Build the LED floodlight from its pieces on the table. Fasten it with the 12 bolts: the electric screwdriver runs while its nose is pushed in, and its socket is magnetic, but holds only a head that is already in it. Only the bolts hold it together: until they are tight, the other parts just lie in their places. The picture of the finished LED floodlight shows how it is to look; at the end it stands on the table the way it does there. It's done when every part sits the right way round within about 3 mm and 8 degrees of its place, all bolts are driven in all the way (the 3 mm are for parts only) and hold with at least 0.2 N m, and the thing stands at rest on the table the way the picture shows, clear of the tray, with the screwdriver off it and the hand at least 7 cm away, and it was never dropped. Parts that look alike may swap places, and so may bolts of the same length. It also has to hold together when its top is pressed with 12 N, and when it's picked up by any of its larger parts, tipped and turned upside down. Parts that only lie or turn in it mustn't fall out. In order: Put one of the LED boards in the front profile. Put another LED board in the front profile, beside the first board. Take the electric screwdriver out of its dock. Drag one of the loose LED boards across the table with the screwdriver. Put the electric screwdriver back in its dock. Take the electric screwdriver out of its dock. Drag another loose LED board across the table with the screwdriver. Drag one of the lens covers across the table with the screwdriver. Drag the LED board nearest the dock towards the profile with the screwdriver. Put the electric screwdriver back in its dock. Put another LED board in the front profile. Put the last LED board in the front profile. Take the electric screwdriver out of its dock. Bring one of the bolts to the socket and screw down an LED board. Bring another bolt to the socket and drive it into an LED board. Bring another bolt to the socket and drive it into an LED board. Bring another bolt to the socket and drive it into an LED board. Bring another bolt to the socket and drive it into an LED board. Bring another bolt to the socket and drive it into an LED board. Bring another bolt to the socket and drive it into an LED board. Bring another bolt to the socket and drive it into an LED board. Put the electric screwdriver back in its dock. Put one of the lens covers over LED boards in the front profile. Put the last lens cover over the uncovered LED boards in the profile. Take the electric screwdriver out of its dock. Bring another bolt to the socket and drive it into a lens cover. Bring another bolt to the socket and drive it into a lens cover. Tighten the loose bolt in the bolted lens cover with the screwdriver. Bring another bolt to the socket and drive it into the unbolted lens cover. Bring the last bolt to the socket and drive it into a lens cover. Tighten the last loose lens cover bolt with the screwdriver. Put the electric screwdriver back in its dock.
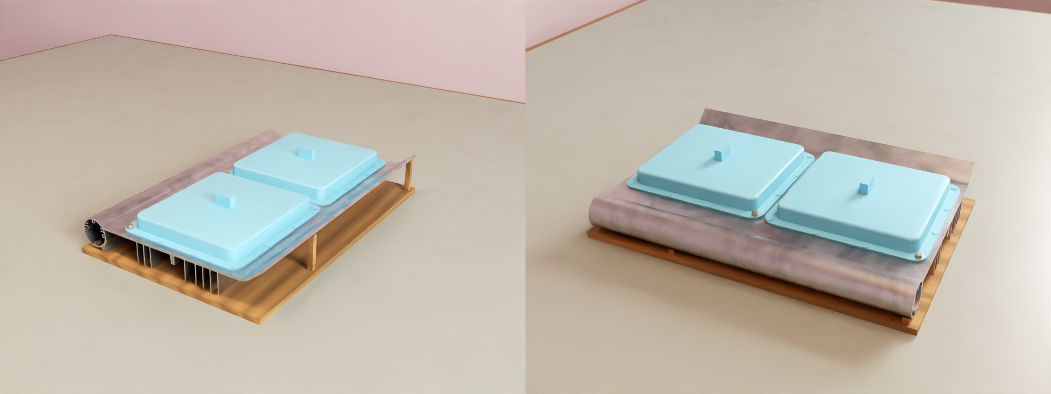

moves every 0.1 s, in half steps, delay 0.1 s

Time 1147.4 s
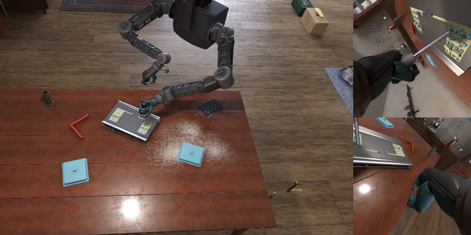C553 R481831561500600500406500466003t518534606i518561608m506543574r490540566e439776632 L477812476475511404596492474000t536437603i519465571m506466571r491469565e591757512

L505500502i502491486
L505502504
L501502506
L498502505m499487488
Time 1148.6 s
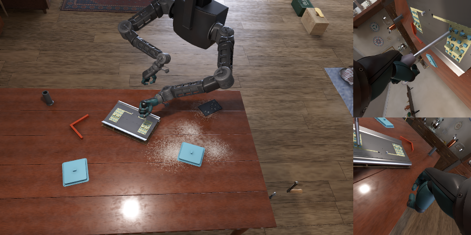C553 R481831561500600500406500466003t518534606i518561608m506543574r490540566e439776632 L477812476475511404596492474000t536437603i520465571m505466571r491469565e591758512

L506502499
L504502503
L500502504
hold
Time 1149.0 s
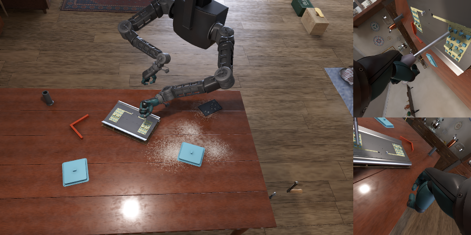C553 R481831561500600500406500466003t518534606i518561608m506543574r490540566e439776632 L478812476475511404596492474000t536437603i520465571m505466571r491470565e592758512

hold
L499504503
hold
hold
Lr499487487
hold
hold
hold
hold
hold
hold
hold
hold
hold
Li501490486
hold
hold
hold
hold
Lr499487487
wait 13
Li502491486
hold
hold
Lm501487488
hold
hold
Lm500487488
hold
hold
hold
hold
L499502503m499487488
L502502504
L505500504
L505502504
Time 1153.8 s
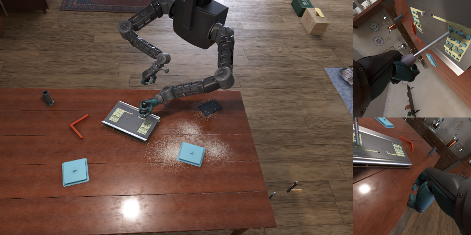C553 R481831561500600500406500466003t518534606i518561608m506543574r490540566e439776632 L478812476475510404596492474000t536437603i520465571m505466571r491470565e592758512

L501502506
L497504506
L494504506
L493504504
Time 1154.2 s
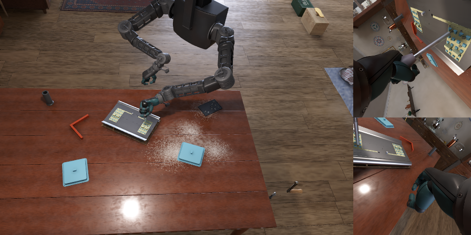C553 R481830561500600500406500466003t518534606i518561608m506543574r490540566e439776632 L478812477475510404596492474000t536437603i520465571m505466571r491469565e592758512

L494502501m500487488
L496502497
L500502496e497496499
L503500496r499488486
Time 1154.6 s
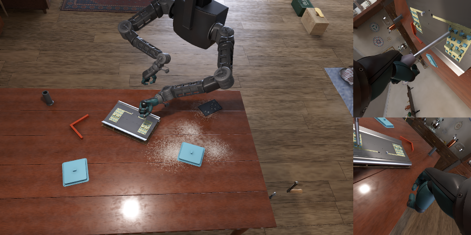C553 R481831561500600500406500466003t518534606i518561608m506543574r490540566e439776632 L477812476475511404596491474000t536437603i520465571m505466571r491469565e591758512

L505500497
L506502499
L506502503
L506502506
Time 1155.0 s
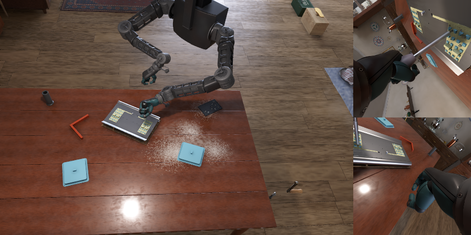C553 R481830561500600500406500466003t518534606i518561608m506543574r490540566e439776632 L478812476475511404596492474000t536437603i520465571m505466571r491470565e592757512

L502502508
L499502510
L495502507
L493502504
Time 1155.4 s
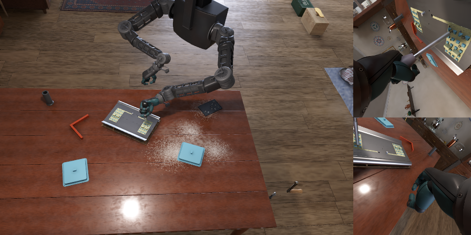C553 R481830561500600500406500466003t518534606i518561608m506543574r490540566e439776632 L478812477475510404596492474000t536437603i520465571m505466571r491470565e592758512

L493500499
L494500497
L497500495
L502502495
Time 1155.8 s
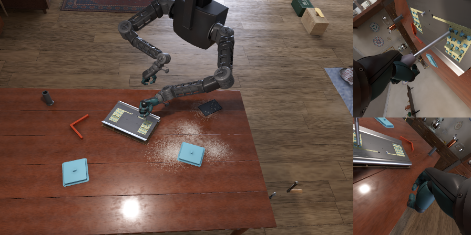C553 R481831561500600500406500466003t518534606i518561608m506543574r490540566e439776632 L477812477475511404596491474000t536437603i520465571m505467571r491470565e591758512

L506500494
L507500496
L509500500
L506502503r499487487
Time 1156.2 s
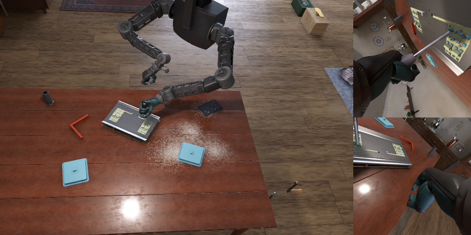C553 R481831561500600500406500466003t518534606i518561608m506543574r490540566e439776632 L478812476475511404596492474000t536437603i520465571m505466571r491470565e592758512

L500502504
L495502503i501490486
L495502503
hold
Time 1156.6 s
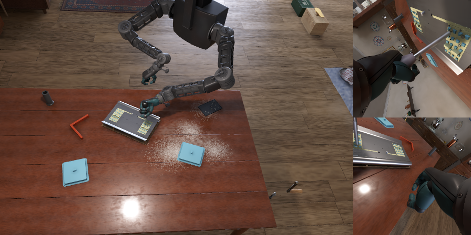C553 R481831561500600500406500466003t518534606i518561608m506543574r490540566e439776632 L478812476475511404596492474000t536437603i520465571m505466571r491469565e592758512

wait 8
Lm501487488
hold
hold
hold
hold
hold
Lm500487489
hold
Lr498488487
Lm499487488
Li502490486
hold
hold
hold
hold
Lm500487488r499488487
hold
hold
hold
hold
hold
Lr500488486
hold
hold
hold
hold
hold
hold
hold
Lr499488487
hold
Lm501487488
hold
hold
L499500503m500487488
L497496504r498488486
L497490504
L497486504
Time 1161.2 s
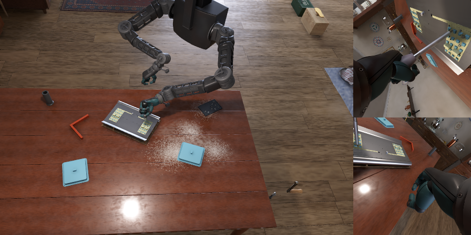C553 R481831561500600500406500466003t518534606i518561608m506543574r490540566e439776632 L478812477475511404596491474000t536437603i520465571m506466571r491470565e592758512

L498484501
L499490498m499487488
hold
L499498498500500500500
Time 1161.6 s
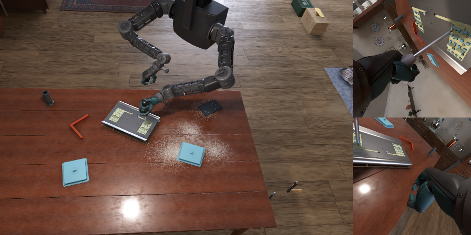C553 R481831561500600500406500466003t518534606i518561608m506543574r490540566e439776632 L478810477475510404596491474000t536437603i520465571m505466571r491470565e592757512

hold
L500498500
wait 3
Lr499488487
Lm500487488
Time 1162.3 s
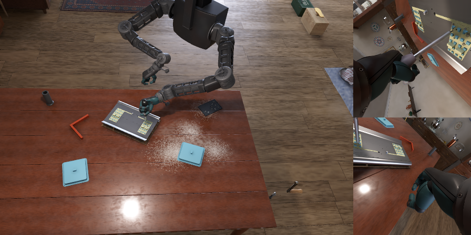C553 R481831561500600500406500466003t518534606i518561608m506543574r490540566e439776632 L478809477475509404596491474000t536437603i520465571m505466571r491470565e592757512

hold
hold
hold
hold
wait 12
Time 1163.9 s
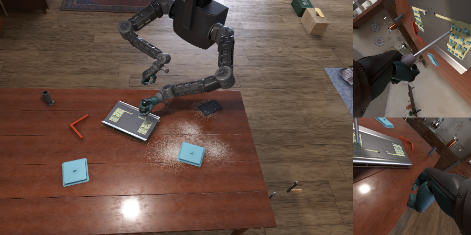C553 R481831561500600500406500466003t518534606i518561608m506543574r490540566e439776632 L478809477475509404596491474000t536437603i520465571m505466571r491470565e592757512

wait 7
Lr500487487
hold
hold
hold
Lr499488487
hold
Lr498488487
hold
L499502498i501490486e496496500
L501508497
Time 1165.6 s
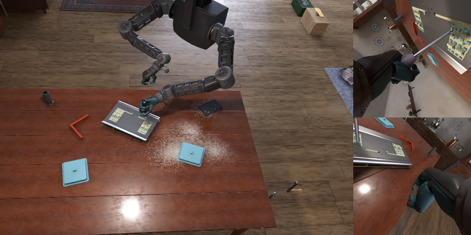C553 R481831561500600500406500466003t518534606i518561608m506543574r490540566e439776632 L478810477475509404596491474000t536437603i520465571m506466571r491470565e592757512

L502508499
L500506500
hold
L497502499
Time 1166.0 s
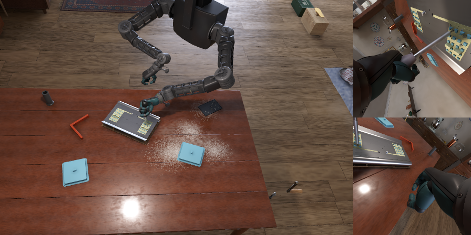C553 R481831561500600500406500466003t518534606i518561608m506543574r490540566e439776632 L478811477475509404596491474000t536437603i519465571m505466571r491470565e592757512

hold
L500502500
L500502500
L500502500
